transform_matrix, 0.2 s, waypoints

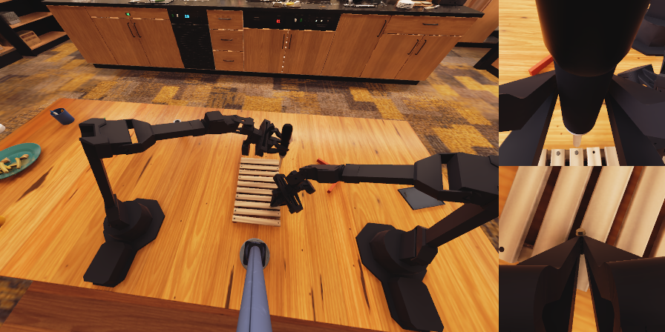R 176 -57 48, -20 40 -89, 91 42 -2, 2. L 333 -77 215, -4 -91 -40, -100 4 0, 29. Camera -87 8 659, 58 6 -81, 11 -99 0
right matrix: -0.370 0.907 -0.204 0.176 0.813 0.422 0.401 -0.057 0.450 -0.017 -0.893 0.048; gripper: 0.002
left matrix: -0.020 -0.999 -0.039 0.333 -0.401 0.044 -0.915 -0.077 0.916 -0.002 -0.402 0.215; gripper: 0.029

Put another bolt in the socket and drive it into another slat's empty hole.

right matrix: -0.375 0.892 -0.251 0.171 0.784 0.450 0.427 -0.061 0.494 -0.037 -0.869 0.070; gripper: 0.000
left matrix: -0.025 -0.999 -0.048 0.329 -0.398 0.054 -0.916 -0.079 0.917 -0.004 -0.398 0.230; gripper: 0.025
